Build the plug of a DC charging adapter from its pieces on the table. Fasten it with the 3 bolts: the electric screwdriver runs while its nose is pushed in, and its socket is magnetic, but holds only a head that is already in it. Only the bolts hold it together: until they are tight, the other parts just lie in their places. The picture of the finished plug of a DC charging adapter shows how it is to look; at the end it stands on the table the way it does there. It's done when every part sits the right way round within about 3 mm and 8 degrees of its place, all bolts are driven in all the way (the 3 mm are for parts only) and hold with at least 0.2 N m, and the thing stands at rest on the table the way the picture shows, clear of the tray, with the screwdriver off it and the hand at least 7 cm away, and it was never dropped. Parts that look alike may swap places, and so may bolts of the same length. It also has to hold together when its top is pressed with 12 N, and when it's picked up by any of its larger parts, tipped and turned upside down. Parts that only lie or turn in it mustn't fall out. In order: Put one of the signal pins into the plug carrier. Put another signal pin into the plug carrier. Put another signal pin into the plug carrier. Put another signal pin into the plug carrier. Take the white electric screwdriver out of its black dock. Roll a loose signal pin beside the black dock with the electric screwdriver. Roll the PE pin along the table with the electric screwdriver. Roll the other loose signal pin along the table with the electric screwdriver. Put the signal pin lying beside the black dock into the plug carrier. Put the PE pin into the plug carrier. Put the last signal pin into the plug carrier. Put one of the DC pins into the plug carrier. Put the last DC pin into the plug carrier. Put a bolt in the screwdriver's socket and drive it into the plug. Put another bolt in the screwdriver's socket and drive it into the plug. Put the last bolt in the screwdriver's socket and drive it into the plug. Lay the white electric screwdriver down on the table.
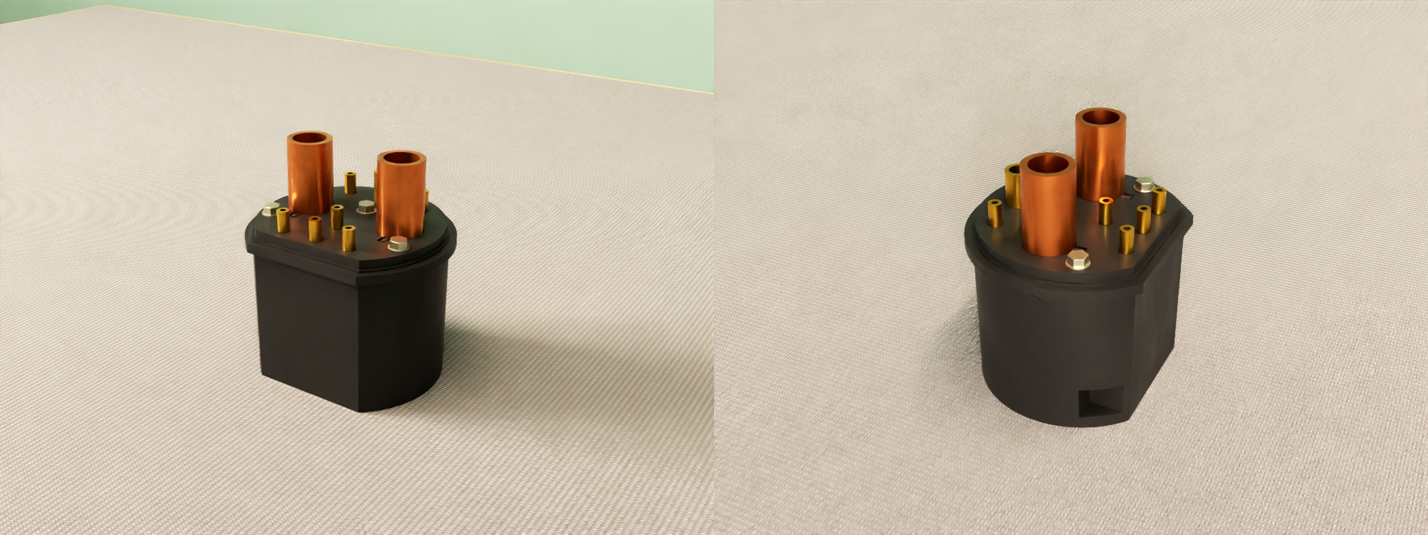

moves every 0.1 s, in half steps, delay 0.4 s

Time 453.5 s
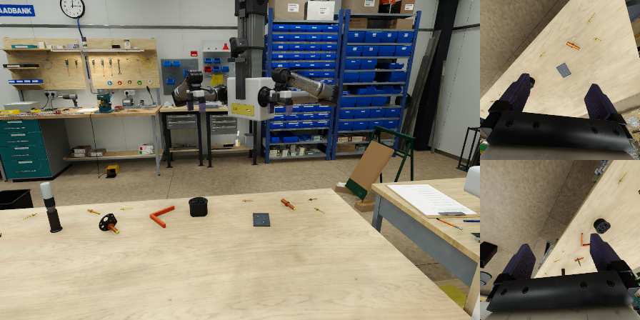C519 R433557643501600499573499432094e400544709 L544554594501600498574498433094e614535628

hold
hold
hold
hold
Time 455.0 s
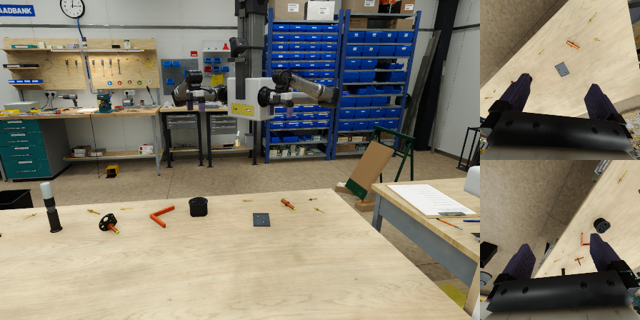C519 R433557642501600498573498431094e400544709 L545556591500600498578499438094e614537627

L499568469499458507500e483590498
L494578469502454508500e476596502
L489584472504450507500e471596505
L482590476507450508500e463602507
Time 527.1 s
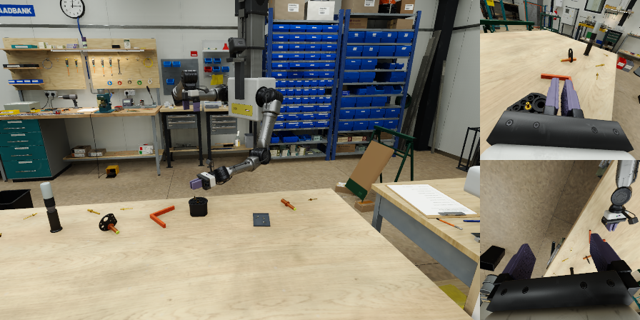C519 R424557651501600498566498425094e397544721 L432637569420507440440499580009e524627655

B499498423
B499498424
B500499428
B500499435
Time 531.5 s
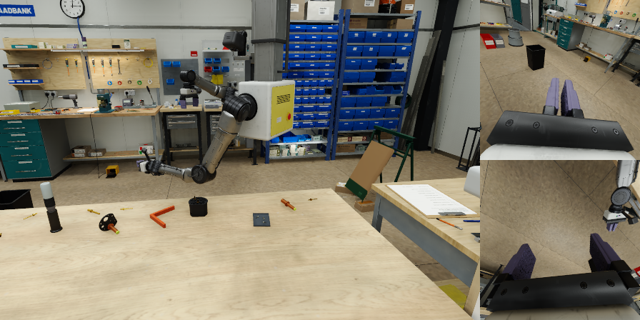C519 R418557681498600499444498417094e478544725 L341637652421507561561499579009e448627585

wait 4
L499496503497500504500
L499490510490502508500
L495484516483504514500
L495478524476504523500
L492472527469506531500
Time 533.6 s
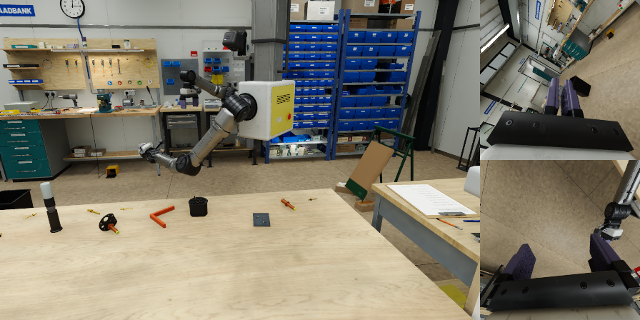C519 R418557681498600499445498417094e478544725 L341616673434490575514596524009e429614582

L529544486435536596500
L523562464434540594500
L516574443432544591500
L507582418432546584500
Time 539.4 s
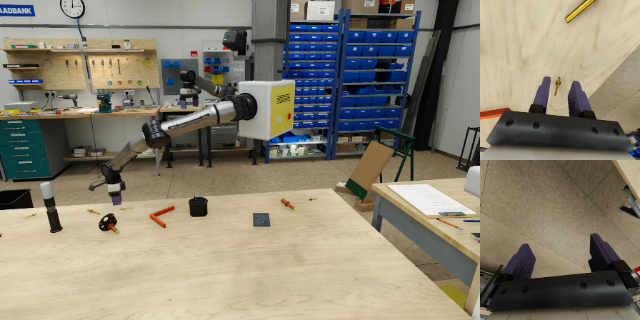C519 R418557681498600499445498417094e478544725 L341660567500600502465498594028e404567546

L499512498
hold
L500500500
hold
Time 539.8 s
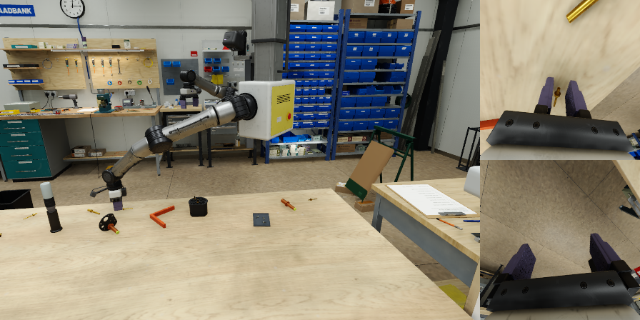C519 R418557681499600499444498417094e478544725 L341668567500600503465498594024e405574551

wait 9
L500502500
L498504501
L498506501498500501500
L500506500
hold
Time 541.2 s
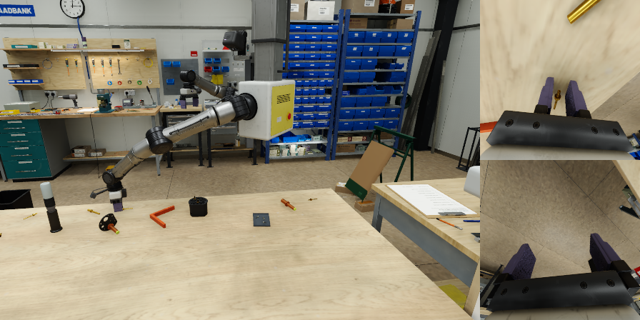C519 R418557681498600499445498417094e478544725 L341669567500600502465498594024e405575553

L500502500
L500500500500500500476
hold
hold
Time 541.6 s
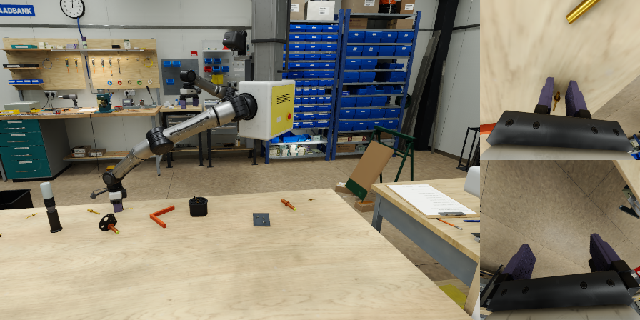C519 R418557681498600499444498417094e478544725 L341670567499600502465498594024e405577554

hold
hold
hold
hold
hold
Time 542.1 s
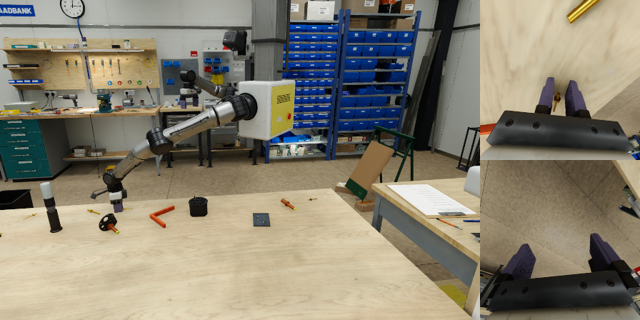C519 R418557681498600499445498417094e478544725 L341670567499600502465498594018e405577554

hold
hold
hold
hold
hold
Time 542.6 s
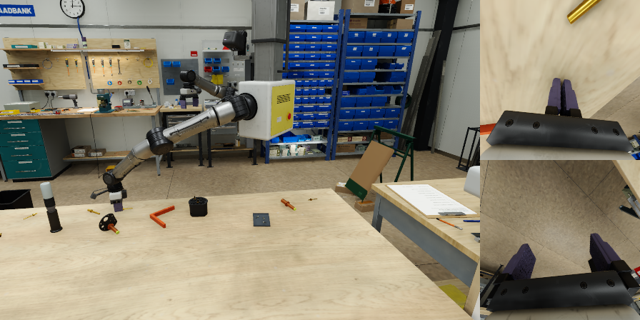C519 R418557681498600499445498417094e478544725 L341670567499600502465498594004e405577554

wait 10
L500496500
L498484501
L500464500500502500500
L503442498499508503500
L510438497498516505500
L519454496496526509500
L526472497498534513500e508452449
L528478496499536514500
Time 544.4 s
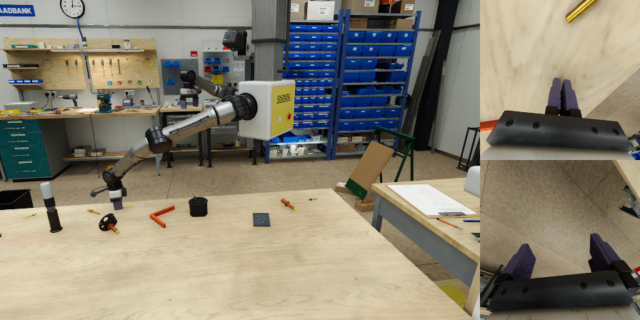C519 R418557681499600499444498417094e478544725 L341667567499600502466498594004e405573551

L525480495499534514500
L523480496499534514500
L524482498501536513500e526488451
L526484497502536512500
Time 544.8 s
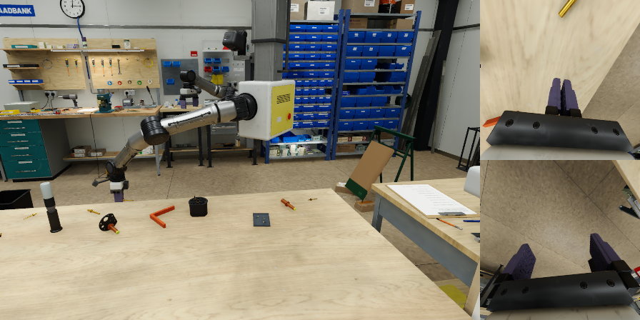C519 R418557681498600499445498417094e478544725 L344656566492600500484498599004e406560539

L526484497503534514500
L524480498504534516500
L526478497506534515500
L527480499505536513500
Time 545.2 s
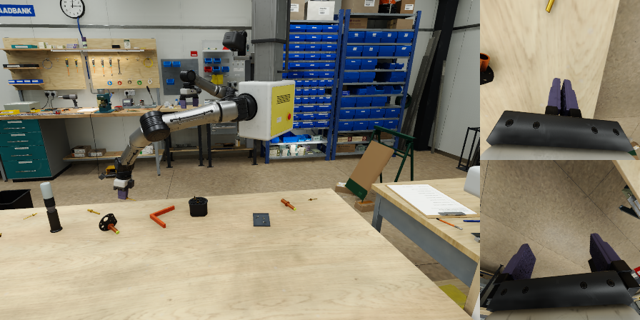C519 R418557681498600499445498417094e478544725 L350652565481598504511498599004e410555528

L527482499505536513500
L528482501507534512500
L528480501509534511500
L527480499510536510500
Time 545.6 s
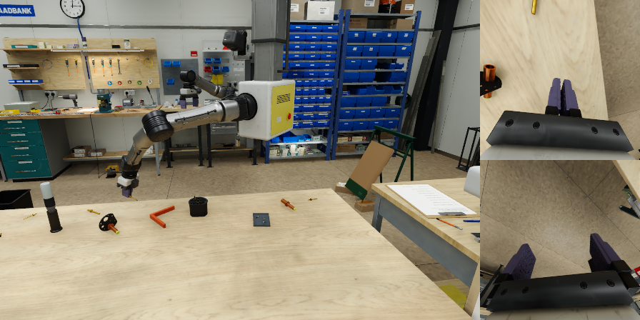C519 R418557681498600499445498417094e478544725 L355648565473595513536498593004e416553518

L527482499511536512500
L528482501511534512500
L529482502512534509500
L528484501512536509500
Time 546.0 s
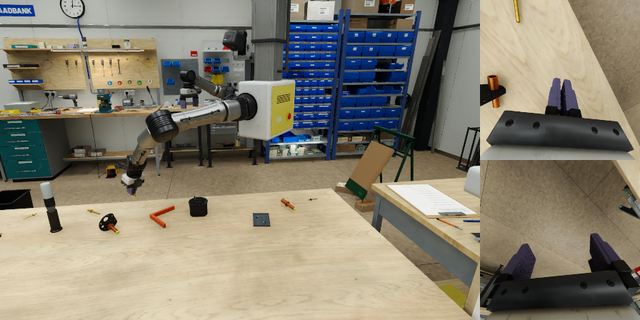C519 R418557681498600499445498417094e478544725 L361644564469592525559499580004e423551510

L527484499512536509500
L528486501513536507500
L529486502515536506500
L531486501515536506500
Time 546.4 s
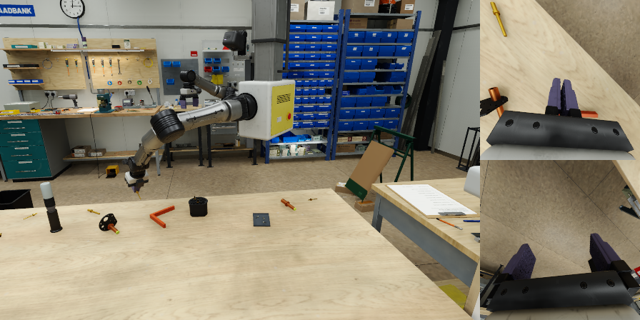C519 R418557681498600499445498417094e478544725 L367640564470586540579498562004e430550503

L531488499515536506500
L531488499514536504500
L531488499515536503500
L532490500515536503500
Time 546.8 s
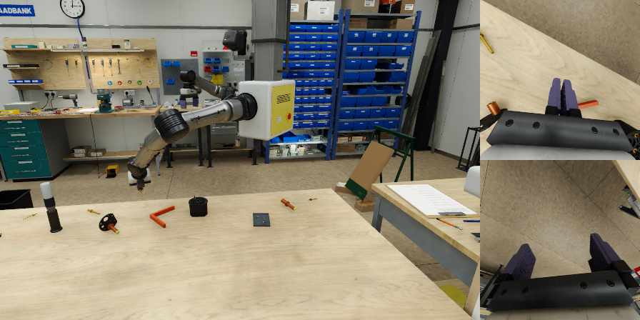C519 R418557681498600499444498417094e478544725 L373637564478580556592498539004e434549500

L532490500514536501500
L532492500514536501500
L533494498515536498500
L532494496514536497500
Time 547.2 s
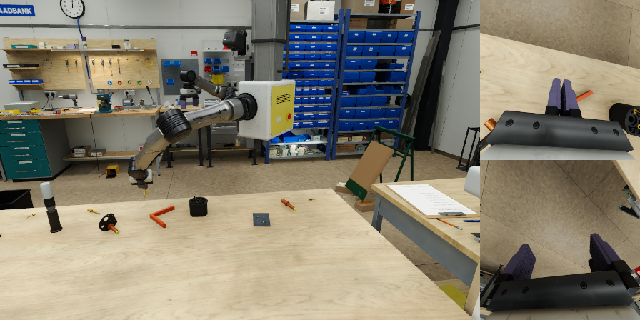C519 R418557681498600499444498417094e478544725 L380634563493573568599498513004e437548498

L532494496514536497500
L533494498514536497500
L533496498515536494500
L532498496514536492500
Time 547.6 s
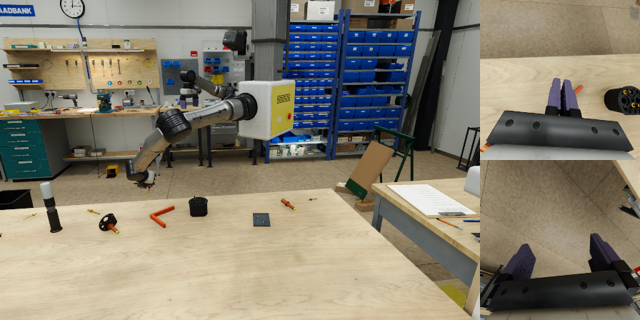C519 R418557681498600499444498417094e478544725 L387632563512565575599498486004e436549498

L532498496512534493500
L534498495512534493500
L534500495513536490500
L534500495513536490500
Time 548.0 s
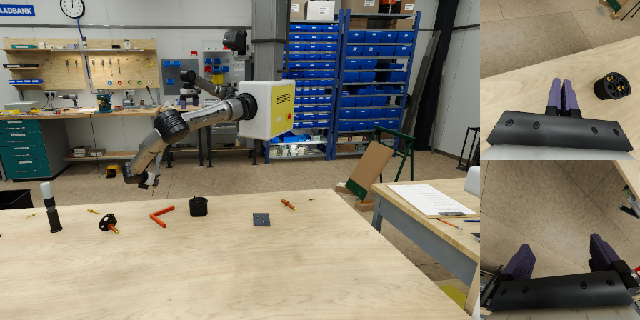C519 R418557681499600499445498417094e478544725 L394631562534556576592498460004e433550501

L534500495510536490500
L533500493510536490500
L533500493509536488500
L532502491508536489500
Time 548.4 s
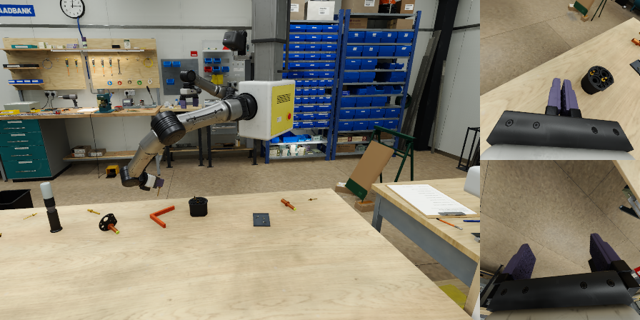C519 R418557681499600499445498417094e478544725 L401631561556546569578498438004e429552504

L531502490507536487500
L531500490508534486500
L532500491507534487500
L532500491506536485500
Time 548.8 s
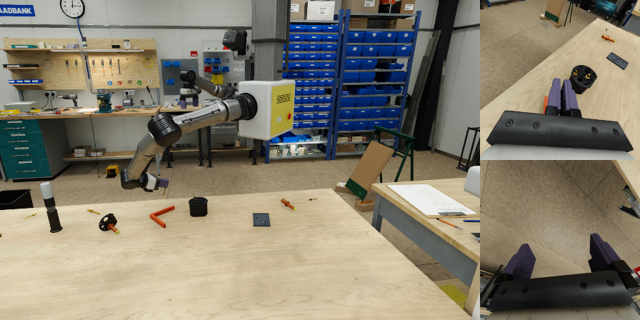C519 R418557681498600499445498417094e478544725 L408631559576536554559498419004e424555509

L529498491506536485500
L526498490503536485500
L528500489501536486500
L528500489501534486500
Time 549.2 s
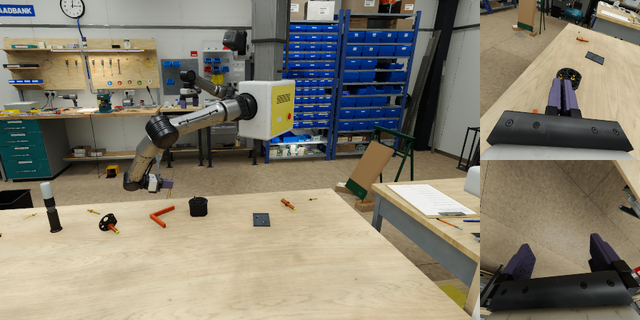C519 R418557681498600499445498417094e478544725 L415631557591526534535499407004e420558514

L525500491502530487500
L518500495500522491500e487504518
L510500497499514494500
L503500498
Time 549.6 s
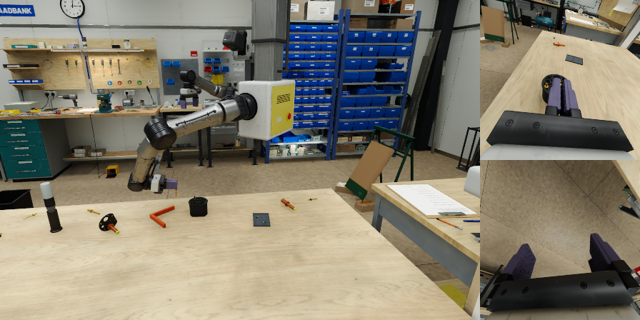C519 R418557681498600499444498417094e478544725 L421631555599514509509499400004e417561519

hold
hold
hold
hold
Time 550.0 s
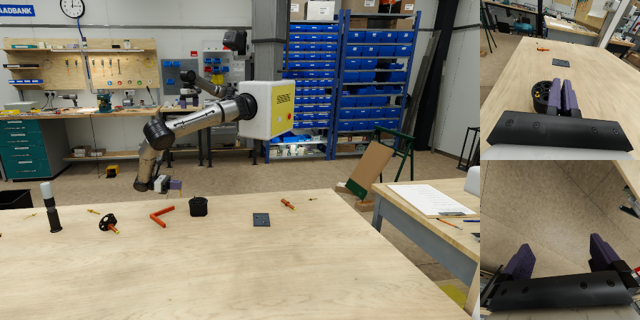C519 R418557681499600499444498417094e478544725 L425631554599507491492499400004e415562523

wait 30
L509502500
L520504498501500502500
L534510495
L549514493
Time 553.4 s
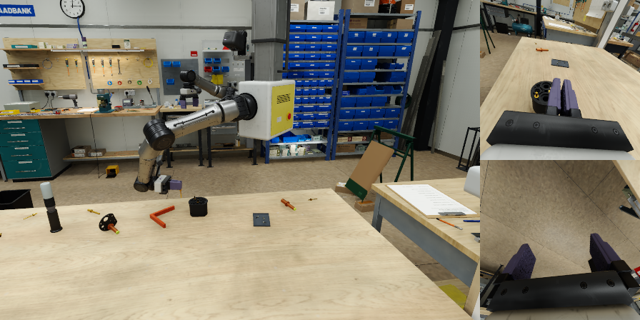C519 R418557681498600499445498417094e478544725 L425631554599507491491499400004e415562523

L554516495501500502500
L552514494
L537514496
L520516498
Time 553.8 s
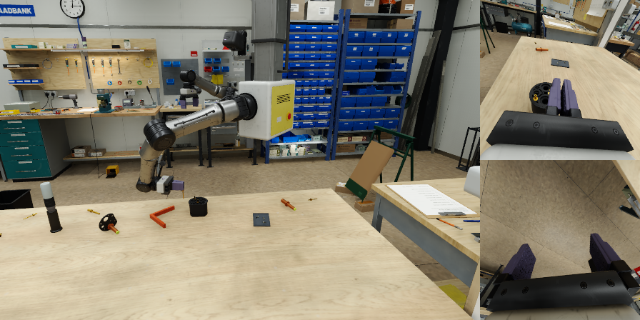C519 R418557681498600499445498417094e478544725 L429632553599508491491499400004e416562521

L508516498e503512498
L502516499
hold
hold
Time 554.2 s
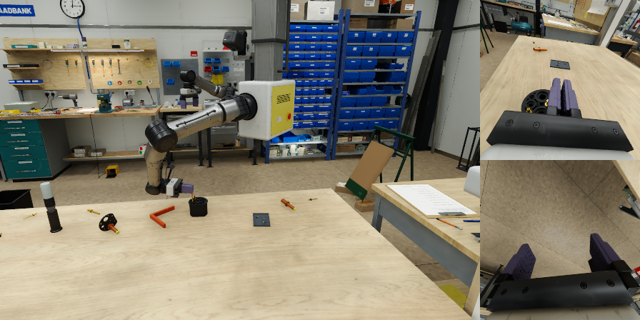C519 R418557681499600499445498417094e478544725 L440635552599508491491499400004e418563518

L500500500501500502500
hold
hold
hold
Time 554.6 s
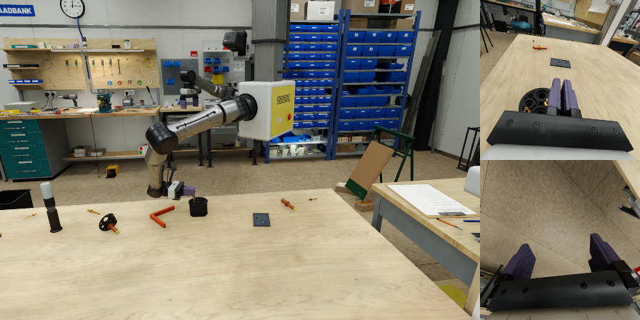C519 R418557681499600499445498417094e478544725 L441639551599508491491499400004e418565518

L498500501
hold
hold
hold
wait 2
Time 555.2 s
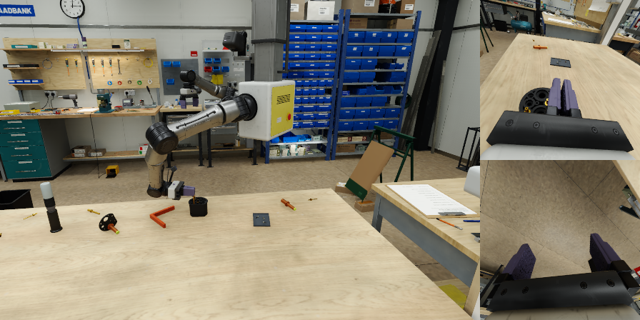C519 R418557681498600499445498417094e478544725 L440639551599509491491500400004e418565518

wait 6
L501502497
hold
L501502497
hold
hold
hold
hold
hold
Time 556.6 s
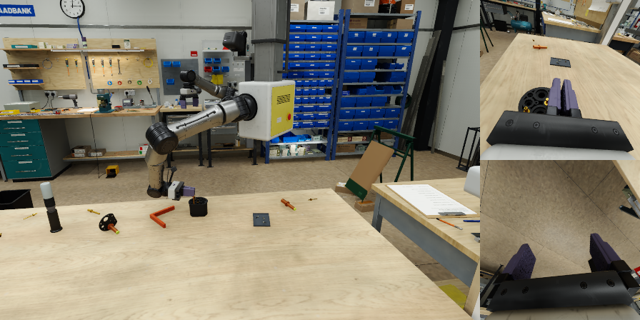C519 R418557681498600499445498417094e478544725 L441639551599509491491500400004e418565518

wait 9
L500502500
L500506500
L500508500
L500510500499500503500
L500510500
L500512500
L498512501
L501510502
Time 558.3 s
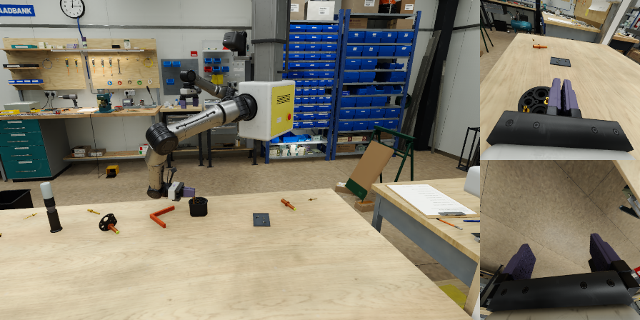C519 R418557681498600499445498417094e478544725 L441640551599509491491500400004e418566519

L500510500
L499512498
L500512500
L500510500
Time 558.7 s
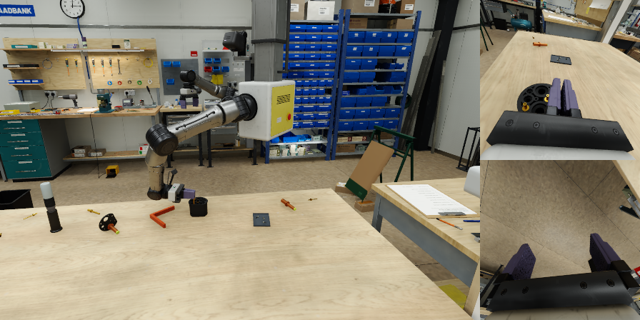C519 R418557681498600499445498417094e478544725 L441642551599510491491499400004e418567520

L498512501
L498512501
L500510500
L502508499
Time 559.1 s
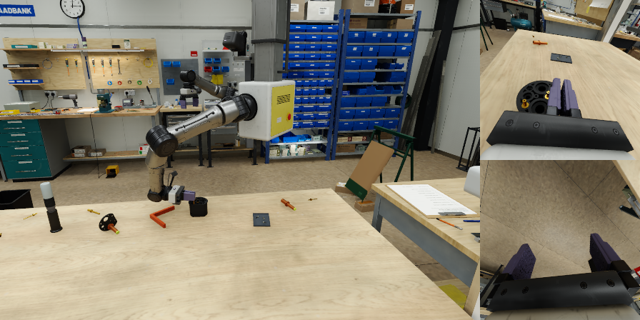C519 R418557681498600499444498417094e478544725 L441645551599510491491500400004e417569521

L502506499
L500506500
L500506500
L502506499
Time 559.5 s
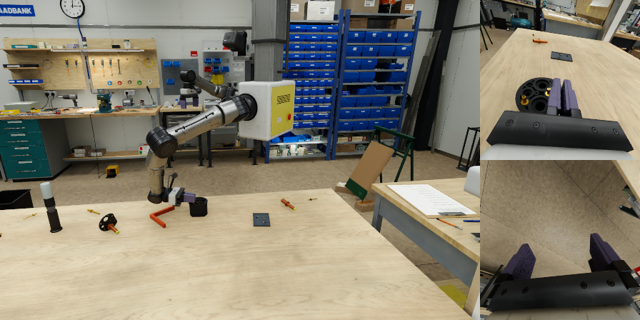C519 R418557681498600499445498417094e478544725 L440647551599510491491499400004e417570523

hold
hold
hold
hold
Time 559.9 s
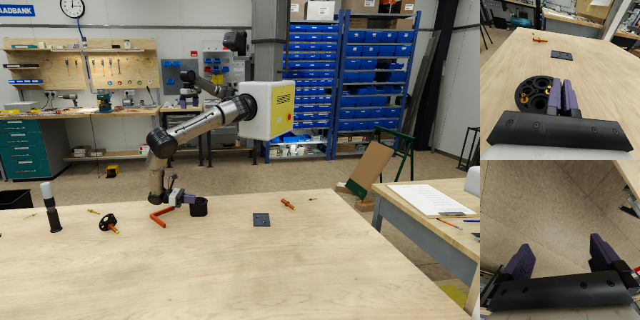C519 R418557681498600499445498417094e478544725 L441649551599510491491499400004e417571523

hold
hold
L500500500499500498514
L500500500499500498505
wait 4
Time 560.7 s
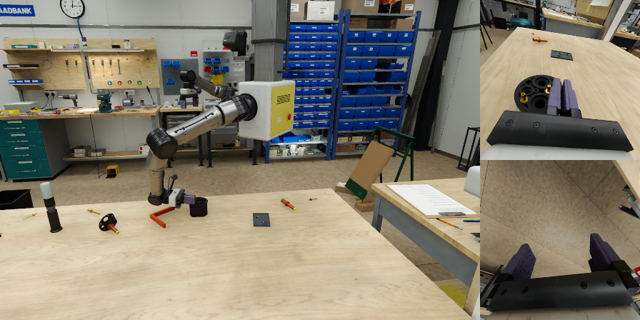C519 R418557681498600499445498417094e478544725 L441649551599509491491499400005e417571524

hold
hold
hold
hold
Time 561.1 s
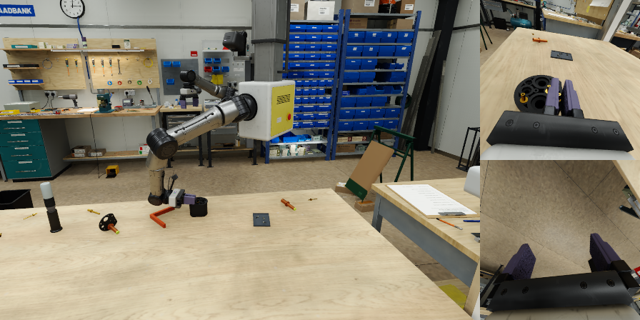C519 R418557681498600499445498417094e478544725 L441649551599509491491499400009e417572524

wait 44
L500492500
L498480501
L494468501
L485462502
L469462501
L460468502
L465476503e493486504
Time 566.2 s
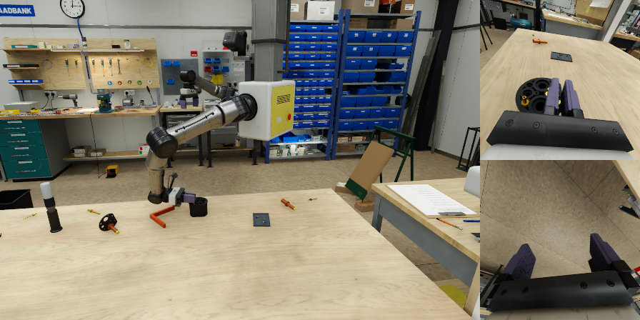C519 R418557681498600499445498417094e478544725 L440646551599509491491499400009e417570523

L478484501
L489492501
hold
hold
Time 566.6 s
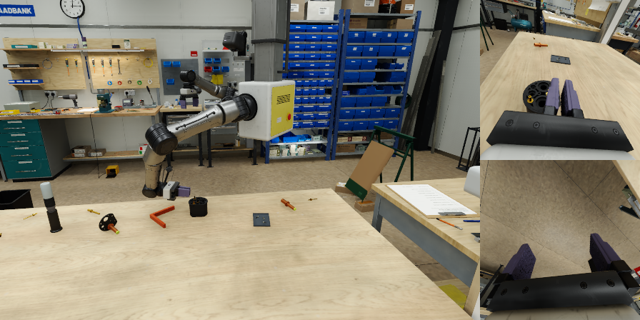C519 R418557681498600499445498417094e478544725 L434639552599510491491499400009e417566520

hold
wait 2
R500496500 L500496500
R500486500 L500486500e500486500
R500472500e501470502 L500472500e499470503
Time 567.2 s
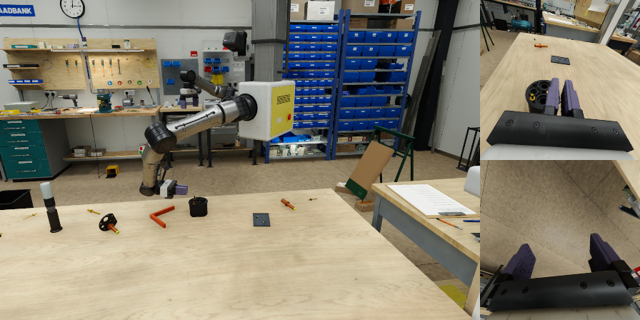C519 R418557681498600499445498417094e478544725 L432637552599509491491499400009e417565521

R500460500e501456502 L499460498e499458503
R500452500e500450500 L500452500e499450503
R500442500e500442500 L500442500e500442500
R500434500e500434500 L500436500e500434500
R498432501e500432500 L500434500e501432502
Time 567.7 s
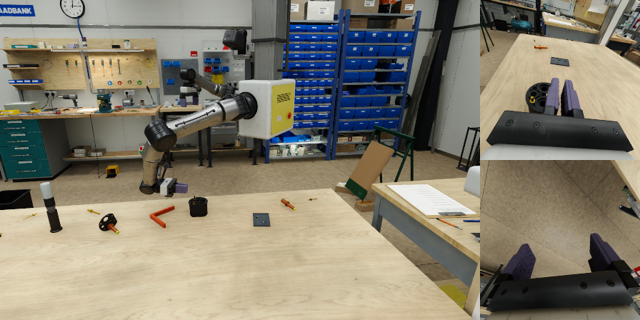C519 R418554681498600499445498417094e478541725 L432634552599509491491499400009e417561520

R498434501e500434500 L500434500e502432503
R500440500e500438500 L500438500e505438504
R502446499e498446501 L500446500e506444506
R500454500e498456501 L500454500e506454506
